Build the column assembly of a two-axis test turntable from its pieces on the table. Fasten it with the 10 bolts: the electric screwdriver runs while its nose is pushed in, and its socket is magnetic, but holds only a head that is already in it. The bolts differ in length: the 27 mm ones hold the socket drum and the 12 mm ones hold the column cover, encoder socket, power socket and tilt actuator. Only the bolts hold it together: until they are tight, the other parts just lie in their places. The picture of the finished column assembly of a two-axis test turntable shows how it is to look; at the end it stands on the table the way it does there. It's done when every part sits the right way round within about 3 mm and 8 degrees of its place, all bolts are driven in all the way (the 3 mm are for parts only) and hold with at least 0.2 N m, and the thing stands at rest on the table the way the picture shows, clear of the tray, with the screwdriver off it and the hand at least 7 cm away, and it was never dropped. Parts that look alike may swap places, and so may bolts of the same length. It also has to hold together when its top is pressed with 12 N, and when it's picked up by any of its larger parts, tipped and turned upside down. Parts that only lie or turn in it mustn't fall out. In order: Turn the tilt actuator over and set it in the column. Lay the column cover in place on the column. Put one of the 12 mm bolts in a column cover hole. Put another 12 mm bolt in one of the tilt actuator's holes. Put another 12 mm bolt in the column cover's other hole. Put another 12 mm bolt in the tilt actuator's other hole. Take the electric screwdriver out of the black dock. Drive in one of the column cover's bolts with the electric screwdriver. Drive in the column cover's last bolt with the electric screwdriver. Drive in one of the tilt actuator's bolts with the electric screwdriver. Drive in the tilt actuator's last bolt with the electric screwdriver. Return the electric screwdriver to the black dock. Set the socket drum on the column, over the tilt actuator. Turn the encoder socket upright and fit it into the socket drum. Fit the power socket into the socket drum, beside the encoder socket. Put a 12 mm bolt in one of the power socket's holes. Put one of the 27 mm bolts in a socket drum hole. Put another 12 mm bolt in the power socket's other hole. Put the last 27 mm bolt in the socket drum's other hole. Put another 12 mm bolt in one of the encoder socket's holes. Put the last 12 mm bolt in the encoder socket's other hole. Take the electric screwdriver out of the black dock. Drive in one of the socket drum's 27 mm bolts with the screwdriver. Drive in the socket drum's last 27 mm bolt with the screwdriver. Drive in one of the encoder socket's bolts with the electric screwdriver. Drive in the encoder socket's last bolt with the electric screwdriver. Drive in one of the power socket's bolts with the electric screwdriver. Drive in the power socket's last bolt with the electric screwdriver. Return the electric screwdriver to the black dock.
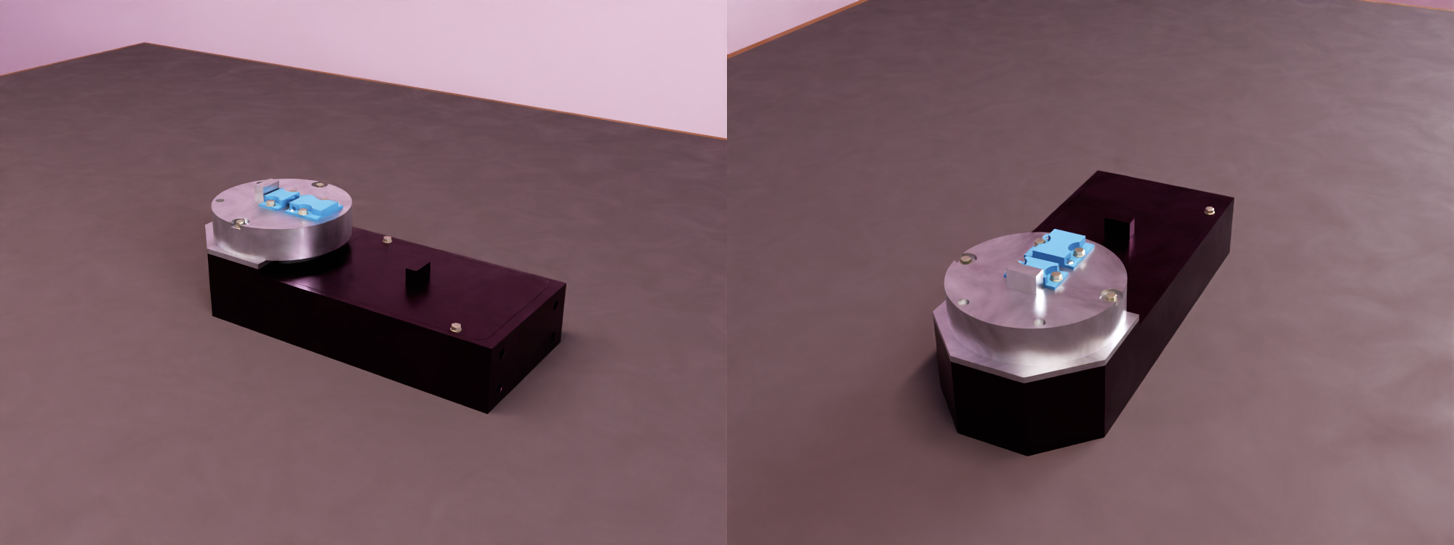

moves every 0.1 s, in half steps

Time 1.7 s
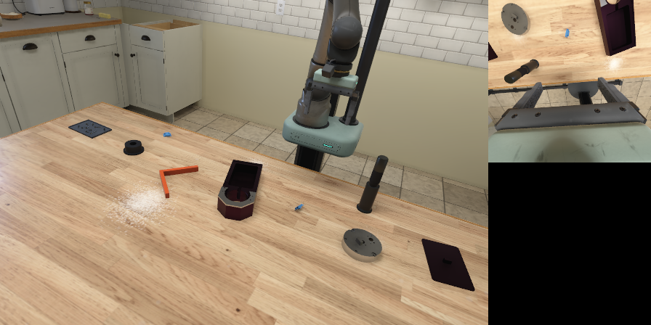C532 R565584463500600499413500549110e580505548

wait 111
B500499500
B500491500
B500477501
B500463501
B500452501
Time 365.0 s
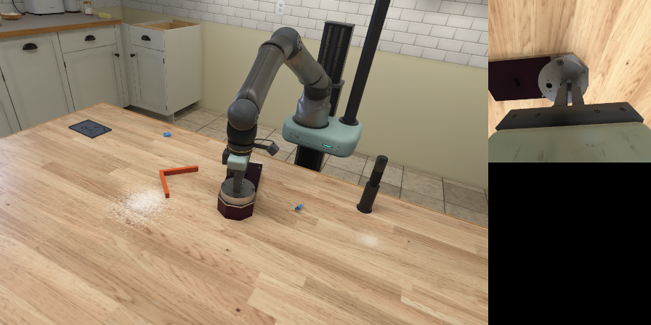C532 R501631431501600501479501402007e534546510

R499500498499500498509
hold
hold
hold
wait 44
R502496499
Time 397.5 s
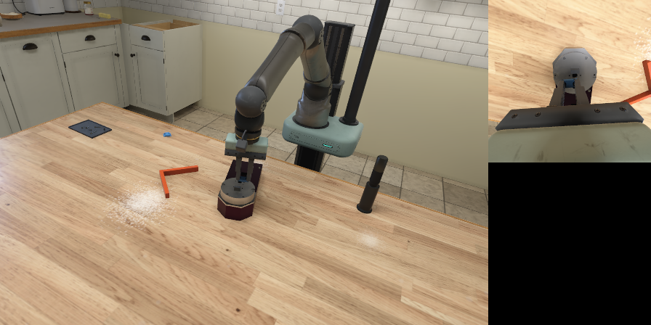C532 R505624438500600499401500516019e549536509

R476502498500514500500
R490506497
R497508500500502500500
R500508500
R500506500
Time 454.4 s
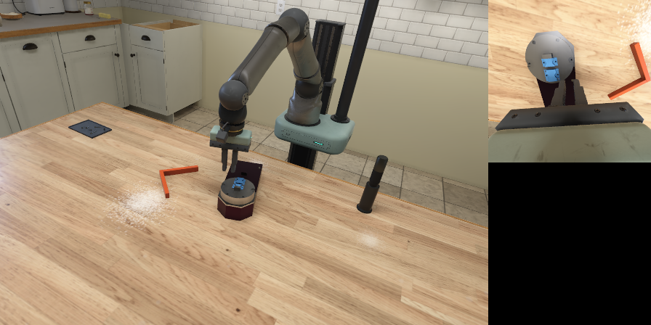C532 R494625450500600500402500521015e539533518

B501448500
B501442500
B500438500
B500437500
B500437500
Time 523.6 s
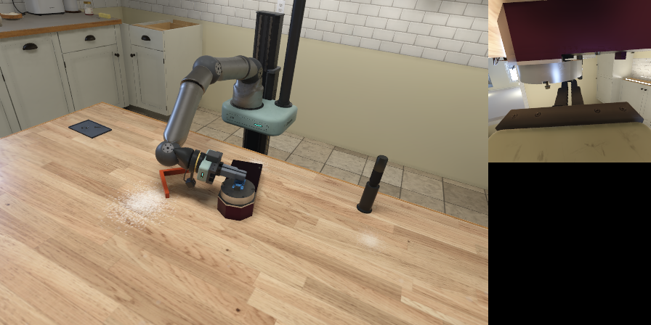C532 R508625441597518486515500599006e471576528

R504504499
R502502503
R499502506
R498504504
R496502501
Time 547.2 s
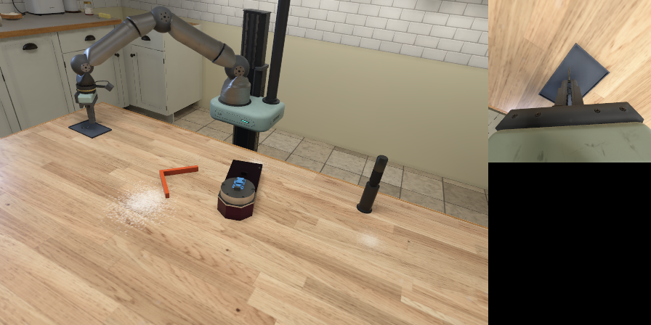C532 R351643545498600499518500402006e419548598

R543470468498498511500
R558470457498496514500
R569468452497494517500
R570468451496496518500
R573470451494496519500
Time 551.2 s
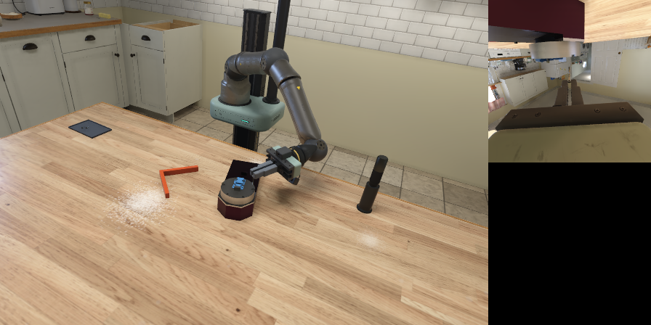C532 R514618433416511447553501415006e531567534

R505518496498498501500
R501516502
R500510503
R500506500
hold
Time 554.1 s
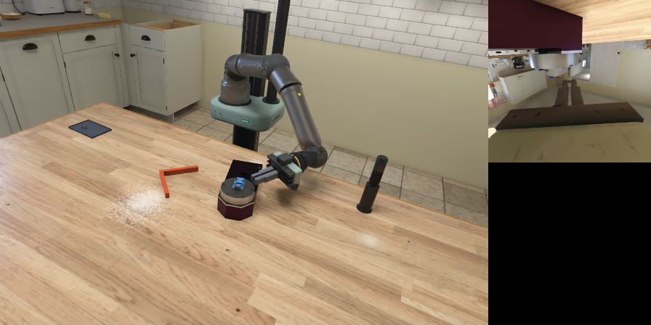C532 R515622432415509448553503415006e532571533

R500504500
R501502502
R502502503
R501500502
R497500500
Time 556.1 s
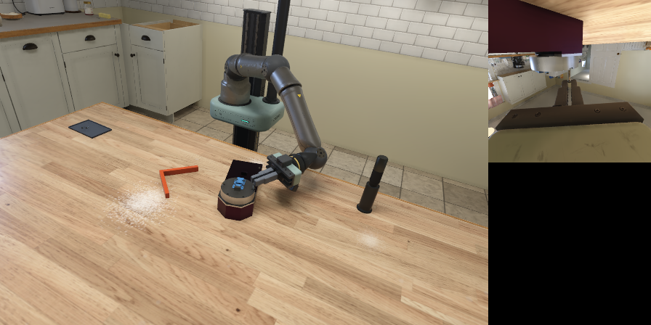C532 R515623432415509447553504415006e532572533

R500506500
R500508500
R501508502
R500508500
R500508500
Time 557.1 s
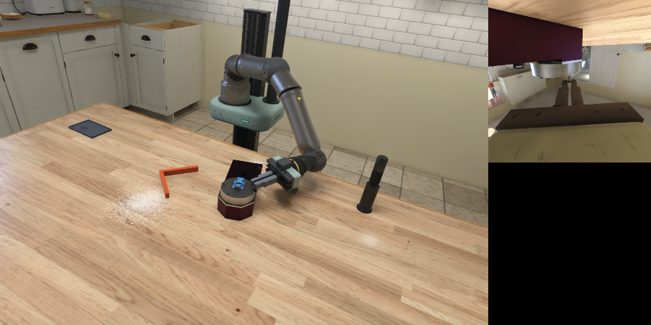C532 R515626432415509447553504415006e532574533

R500500500500500500515
R500500500500500500505
hold
hold
hold
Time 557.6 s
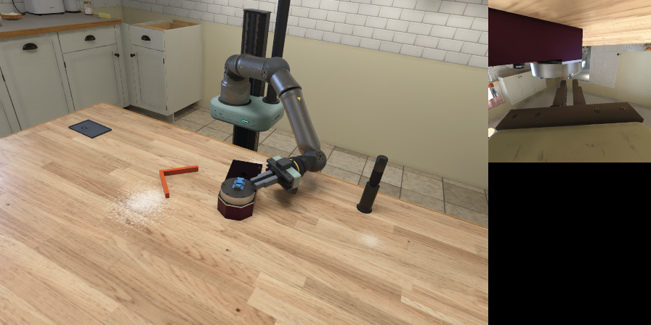C532 R515626432415509447553504415011e532574533

hold
hold
hold
hold
hold
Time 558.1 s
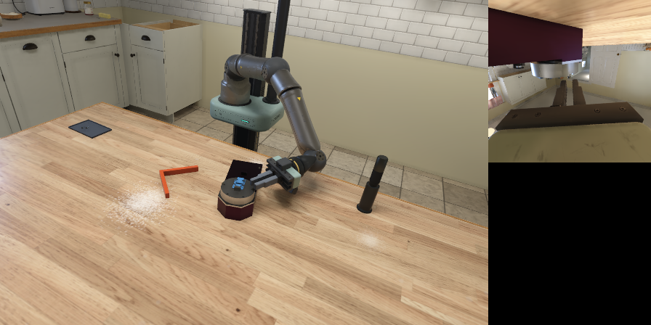C532 R515626432415509447553504415011e532574533

hold
hold
hold
hold
hold
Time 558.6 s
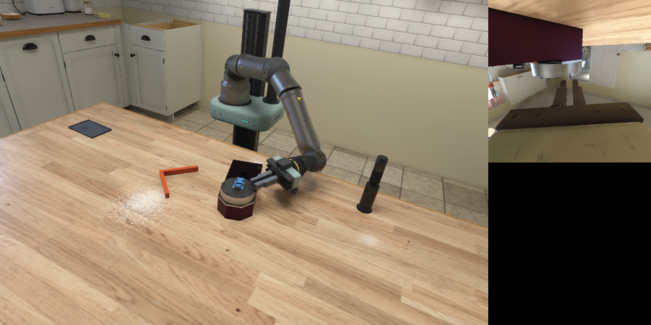C532 R515626432415509447553504415011e532574533

hold
hold
hold
hold
hold
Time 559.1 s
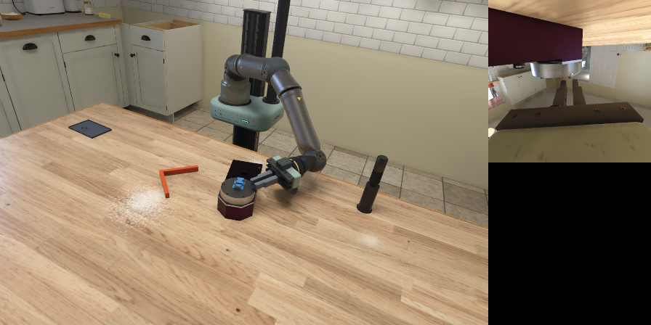C532 R515626432415509447553504415011e532574533

hold
hold
hold
hold
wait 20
R502496499
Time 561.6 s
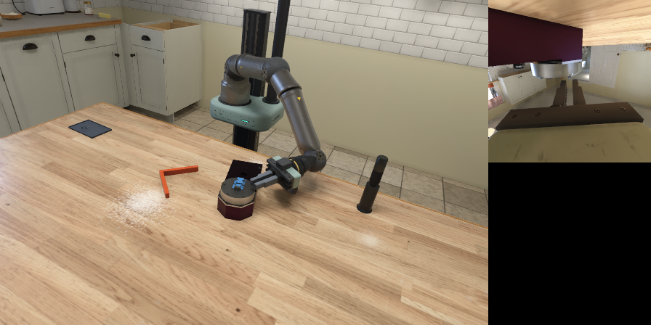C532 R515626432415509447553504415011e532574533

R502492499
R502484499
R502478499
R500472500
R498470504502500499504
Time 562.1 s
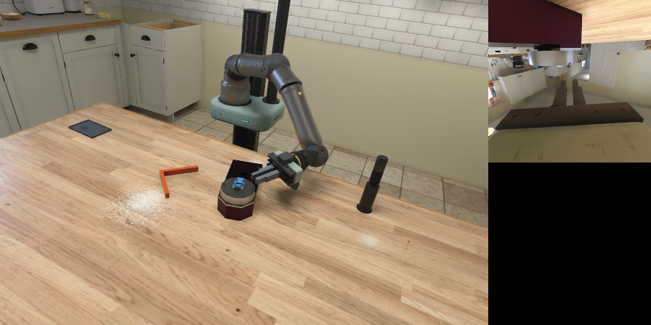C532 R515620432416510447553504415011e532571533

R484476512505500494500
R468486521509502486500
R450500534514502475500e448426514
R438510543519502469500
R427514549523504463500
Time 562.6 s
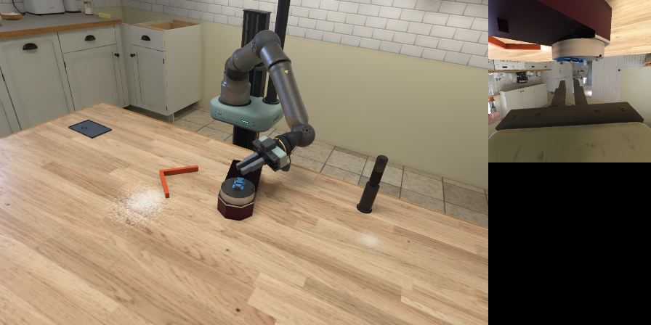C532 R502619441419534451553504415015e522553537

R425518553523504461500
R422518555523504461500
R423520557525504459500
R426522555525502459500
R428520553525502459500
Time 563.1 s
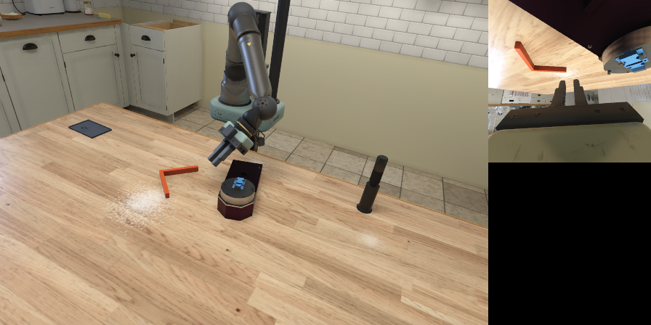C532 R480624456438571465552503414015e499534547

R426518555523506461500
R423516557522508462500e407480532
R424514559520516466500
R422512560516526471500
R424510559511538477500
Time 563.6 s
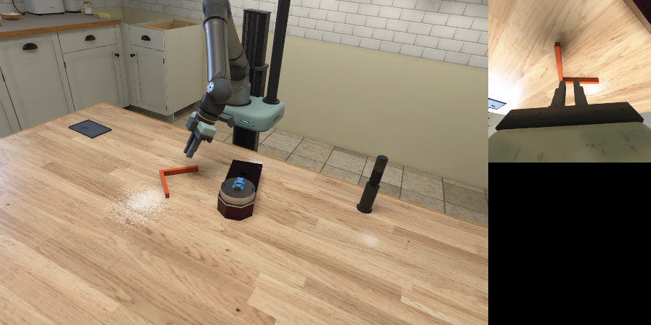C532 R458628472461591487538503407015e476529555

R421508558506548481500
R424510556504552485500
R427510556502554486500
R429510555501554484500
R425508553498554484500
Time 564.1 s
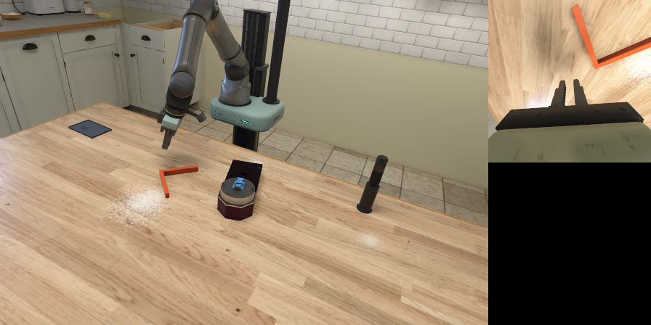C532 R436631488475597505488502401015e464529560

R425508553497554485500
R424510556497556485500
R423508557495554486500
R422508560493554488500
R425508557492554489500
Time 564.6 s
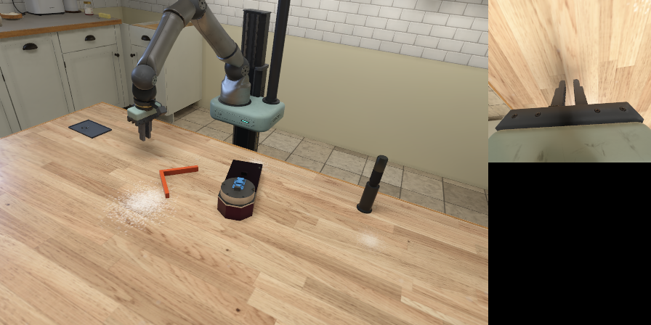C532 R415634505492599509439502421015e453529568

R425512553490554490500
R427510546490554490500
R432508543490556493500
R442508535492560496500
R451506528494564499500
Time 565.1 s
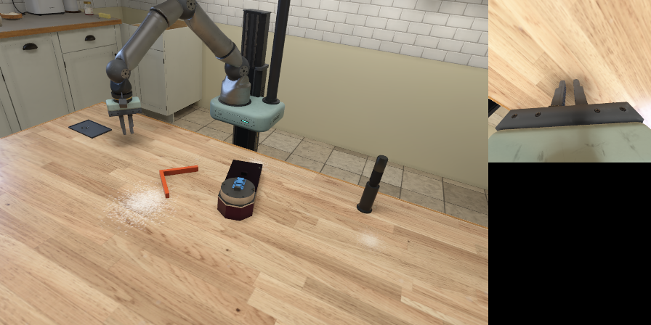C532 R398636517502600501408502460015e443531576

R459504525497566500500
R465504523500568500500
R465504520500568500500
R466502518500568500500
R465502520501568502500
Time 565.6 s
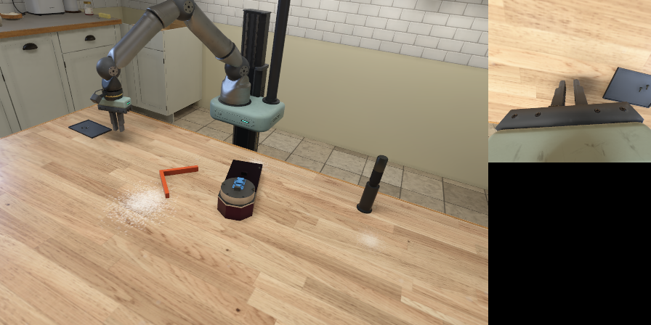C532 R388637524502600499405502532015e442532576

R465504520501570502500
R467504522500570500500
R468504524500570500500
R469504523501570502500
R468504521501568502500
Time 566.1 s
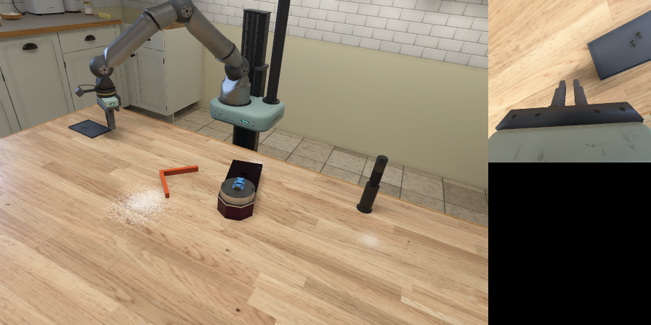C532 R380638529500600499447501585015e442534573

R467504522500568500500
R468506524500570500500
R468504524500570500500
R468502521500568500500
R465504520501568502500
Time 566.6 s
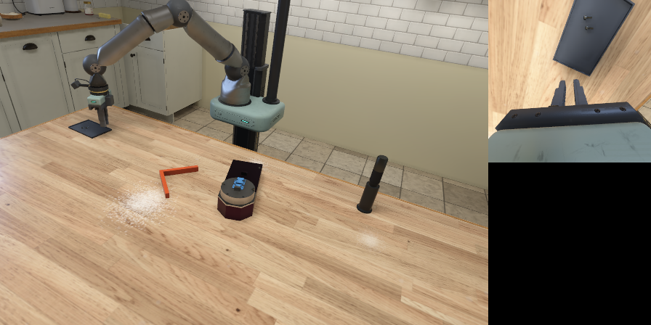C532 R371639535500600498511502599015e440538571

R464504519501570502500
R465502520500570500500
R465504523500570500500
R465504523500570500500
R467502522500570500500
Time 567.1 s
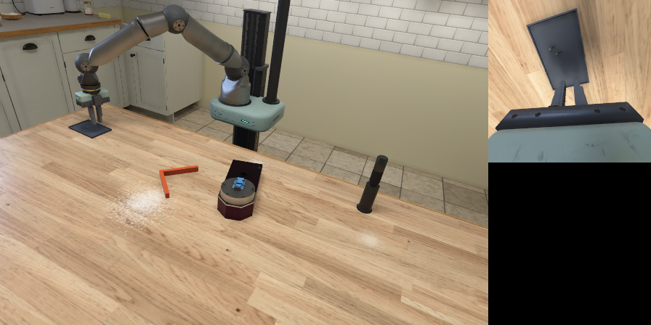C532 R361640539499600499572501570015e437543568

R468502521500568500500
R468504521500568500500
R467504522500570500500
R467504522500570500500
R470508520500564500500
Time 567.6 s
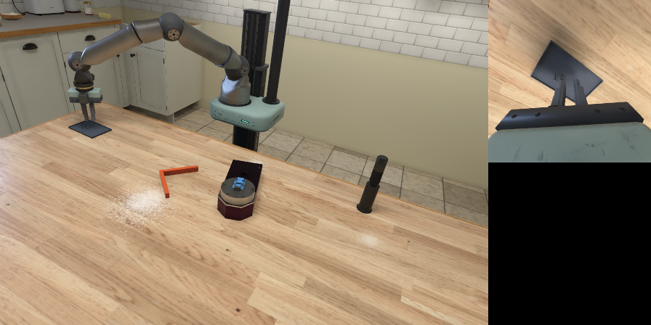C532 R351641544499600499600501510015e433550567

R473514517500556500500
R481516514500542500500
R487516509501526502500
R495516504500514500500
R498514501
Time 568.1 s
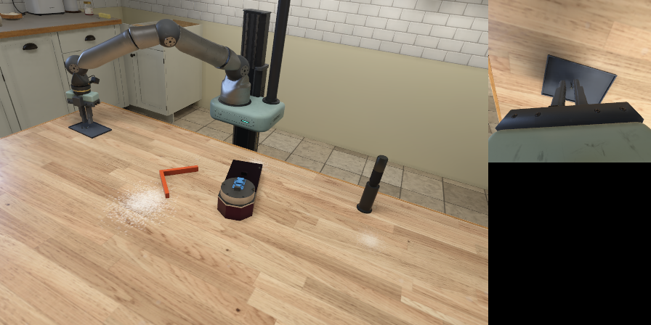C532 R346646547500600500598500480015e430555566

hold
hold
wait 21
R500502500500500500493
R502504499
R503504500
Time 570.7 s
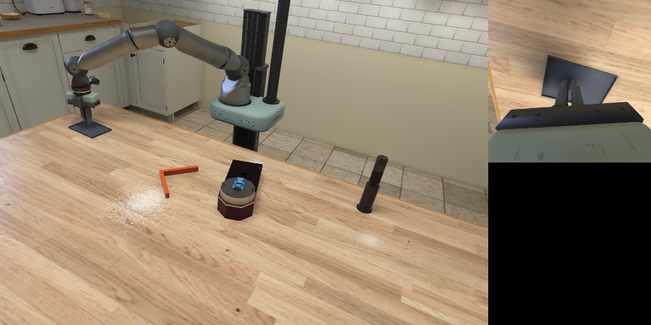C532 R346646547499600500598501481006e429556566

R504506499
R504510499502502499500
R503512498
R502510499
R502510499
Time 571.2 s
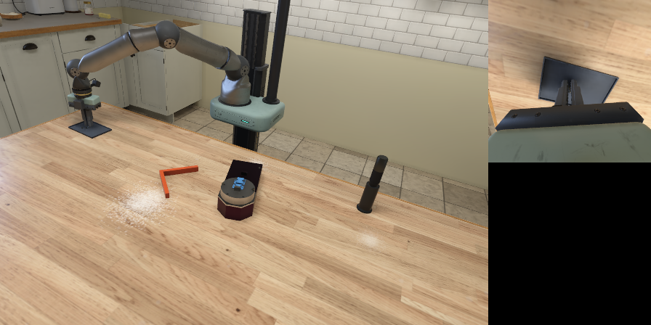C532 R347649547500600500598500480006e429557565

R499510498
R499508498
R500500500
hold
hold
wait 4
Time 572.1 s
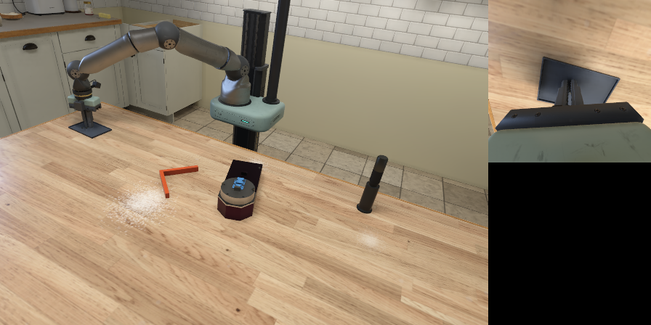C532 R347650547500600500598500480006e429557565

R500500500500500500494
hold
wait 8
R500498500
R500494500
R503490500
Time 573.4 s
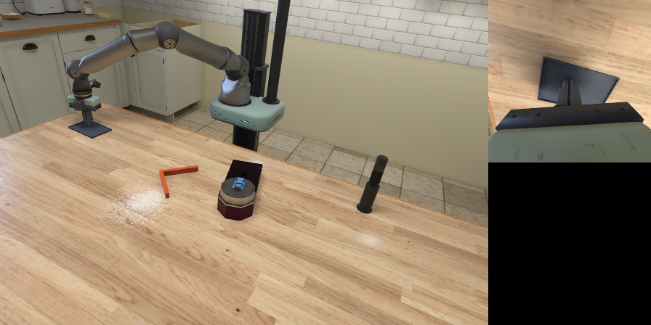C532 R347649547500600500598500480002e429557565

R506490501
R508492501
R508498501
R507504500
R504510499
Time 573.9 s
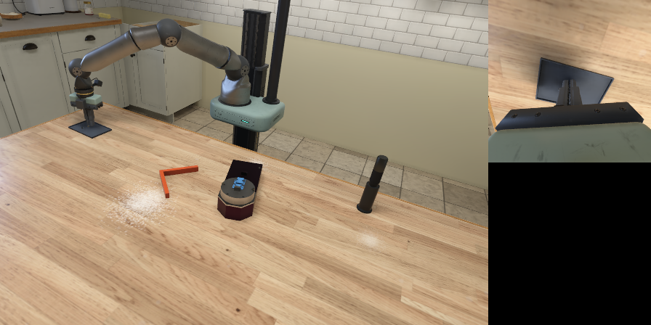C532 R349648547500600500598500480002e431555565

R500510500
R500508500
R501504502
hold
hold
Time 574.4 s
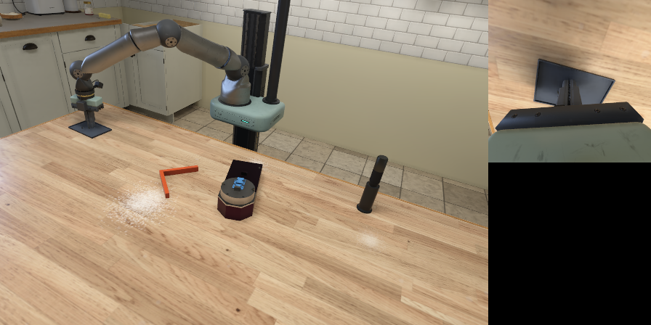C532 R350650547500600500598500480002e431555565

hold
hold
R500500500500500500514
R500500500500500500507
hold
hold
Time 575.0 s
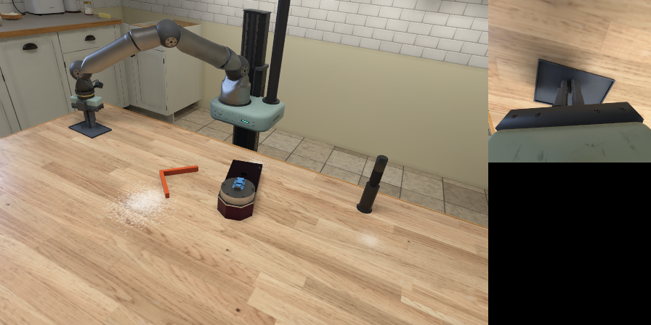C532 R350650547500600500598500480007e431555565

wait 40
R500498500
R499496498
R497490500
R497486500
R498484494
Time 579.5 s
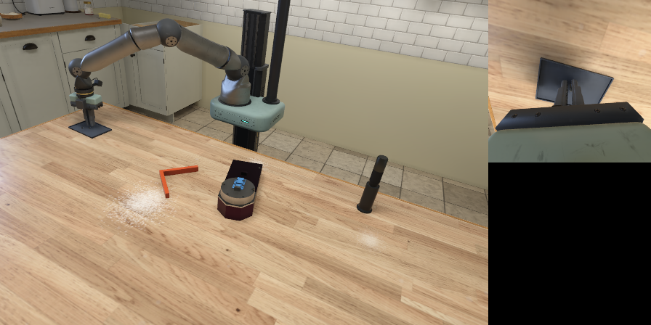C532 R349647547500600500598500480007e431555565

R498488487501500502508
R499494481
R499500478
R497502480
R497504482
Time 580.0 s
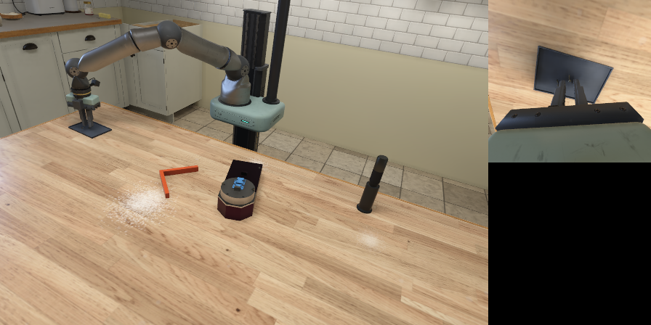C532 R349646542499600501598501480015e431556563

R497504490
R499502496
hold
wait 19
R500500500500500500495
R500502500
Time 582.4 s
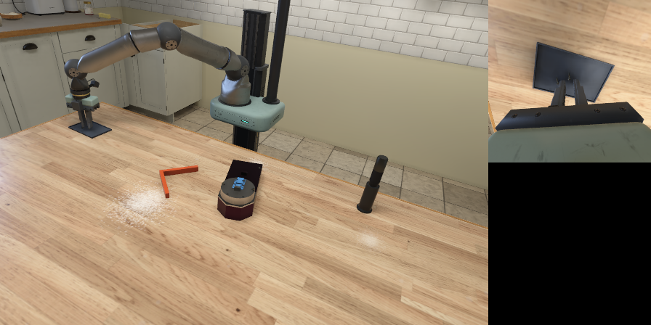C532 R348647541499600501598501480010e431558563

R500504500500498500500
R500508500499496498500
R500510500497496500500
R500510500
R500508500500498500500
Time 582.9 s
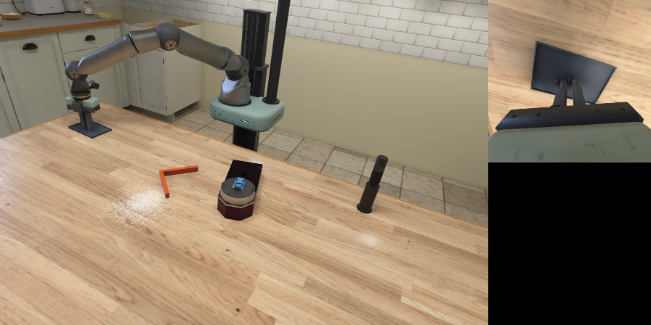C532 R348649541499600500598501482010e430558563

R501508502
R501508502
hold
hold
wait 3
R500504500500500500490
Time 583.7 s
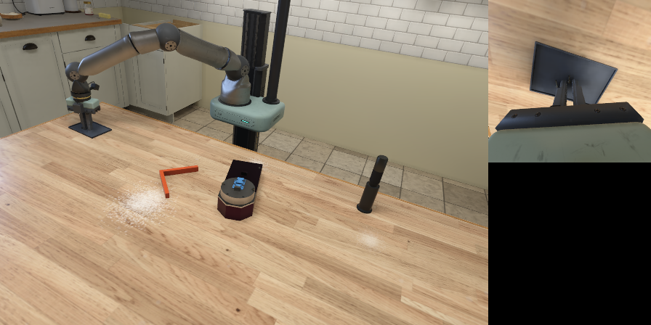C532 R348650541500600500599500483010e430559563

hold
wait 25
R500500500
R500496500
R499488498
R499480498
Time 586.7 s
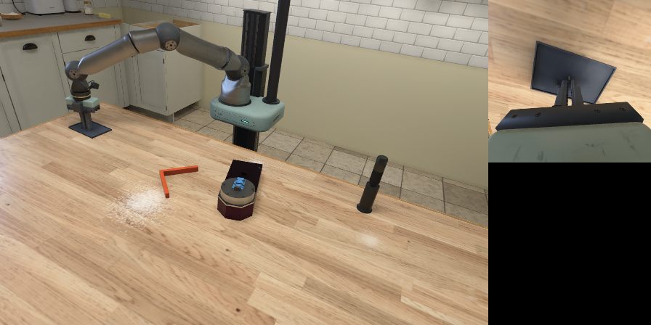C532 R348648541500600500599500483006e430558563

R503474498500498500500
R509470498498494501500
R522472496496482501500
R537476490493470500500
R557486483490454500500
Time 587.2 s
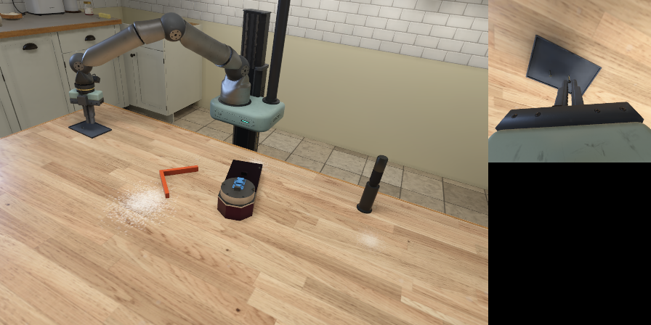C532 R355641539499600495600501501006e435550565

R573492481488442497500
R579492482486436495500
R579490482485432493500
R581490482486432491500
R585490484487432489500
